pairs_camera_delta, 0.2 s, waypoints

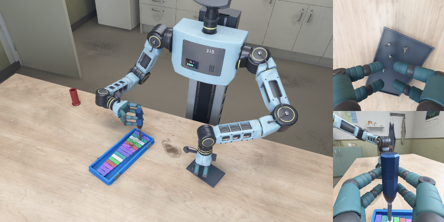R -123 31 1170, 82 43 -38, -57 54 -62, 21, tips 19 -17 128, 19 20 131, -19 21 131, -19 -17 129. L 162 263 1165, 3 76 65, 34 -62 70, 14, tips 18 15 109, 19 -15 109, -19 -15 109, -19 15 109. Base. Camera 987, 3 -74 -67

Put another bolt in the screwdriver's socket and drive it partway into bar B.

R: position x=+0 y=+2 z=+2 rotation rx=+0.0 ry=-0.2 rz=-0.1 grip=-15 thumb thumb_x=+0 thumb_y=+22 thumb_z=-10 index index_x=+0 index_y=-38 index_z=-23 middle middle_x=+0 middle_y=-38 middle_z=-23 ring ring_x=+0 ring_y=+34 ring_z=-21 | L: position x=+0 y=+0 z=+0 grip=+1 index index_x=+0 index_y=-1 index_z=+0 middle middle_x=+0 middle_y=+0 middle_z=+0 ring ring_x=+0 ring_y=+0 ring_z=+0 | base forward=+0 left=+0 turn_left=+0.0
